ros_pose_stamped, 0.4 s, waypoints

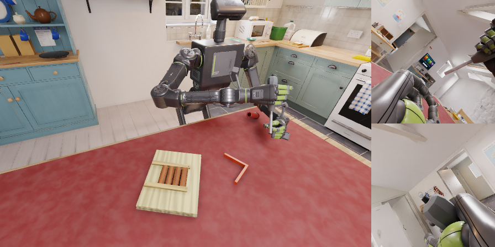R 549 -36 404, 14 99 -6, 88 -10 46, 2, tips 15 39 122, 17 68 124, 6 43 77, -10 38 74, -22 36 71. L 523 -24 192, -19 -98 8, -95 17 -25, 0, tips 18 -41 106, 19 -53 108, 7 -44 63, -10 -43 56, -22 -42 51. Base. Camera 945 -668 681, -72 37 -58, 43 90 3
right_pose: {position: {x: 0.5494, y: -0.0358, z: 0.4043}, orientation: {x: -0.420, y: -0.595, z: -0.610, w: 0.312}}
right_gripper: {position: 0.0018}
right_thumb: {thumb_x: 0.0151, thumb_y: 0.0386, thumb_z: 0.1221}
right_index: {index_x: 0.0166, index_y: 0.0680, index_z: 0.1238}
right_middle: {middle_x: 0.0058, middle_y: 0.0428, middle_z: 0.0771}
right_ring: {ring_x: -0.0099, ring_y: 0.0379, ring_z: 0.0744}
right_little: {little_x: -0.0220, little_y: 0.0356, little_z: 0.0713}
left_pose: {position: {x: 0.5229, y: -0.0245, z: 0.1919}, orientation: {x: 0.359, y: -0.574, z: 0.536, w: 0.504}}
left_gripper: {position: 0.0000}
left_thumb: {thumb_x: 0.0176, thumb_y: -0.0409, thumb_z: 0.1061}
left_index: {index_x: 0.0189, index_y: -0.0533, index_z: 0.1077}
left_middle: {middle_x: 0.0069, middle_y: -0.0444, middle_z: 0.0631}
left_ring: {ring_x: -0.0100, ring_y: -0.0432, ring_z: 0.0563}
left_little: {little_x: -0.0219, little_y: -0.0418, little_z: 0.0511}
base: {forward: 0.0000, left: 0.0000, turn_left: 0.000}

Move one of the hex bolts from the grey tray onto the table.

right_pose: {position: {x: 0.5496, y: -0.0364, z: 0.4045}, orientation: {x: -0.421, y: -0.597, z: -0.608, w: 0.311}}
right_gripper: {position: 0.0004}
right_thumb: {thumb_x: 0.0161, thumb_y: 0.0443, thumb_z: 0.1208}
right_index: {index_x: 0.0165, index_y: 0.0675, index_z: 0.1237}
right_middle: {middle_x: 0.0059, middle_y: 0.0421, middle_z: 0.0730}
right_ring: {ring_x: -0.0099, ring_y: 0.0408, ring_z: 0.0654}
right_little: {little_x: -0.0207, little_y: 0.0391, little_z: 0.0598}
left_pose: {position: {x: 0.6120, y: -0.1259, z: 0.2297}, orientation: {x: 0.269, y: -0.581, z: 0.592, w: 0.490}}
left_thumb: {thumb_x: 0.0185, thumb_y: -0.0479, thumb_z: 0.1021}
left_index: {index_x: 0.0210, index_y: -0.0453, index_z: 0.1027}
left_middle: {middle_x: 0.0069, middle_y: -0.0444, middle_z: 0.0639}
left_ring: {ring_x: -0.0101, ring_y: -0.0428, ring_z: 0.0568}
left_little: {little_x: -0.0216, little_y: -0.0417, little_z: 0.0511}
base: {forward: 0.0000, left: 0.0001, turn_left: 0.000}
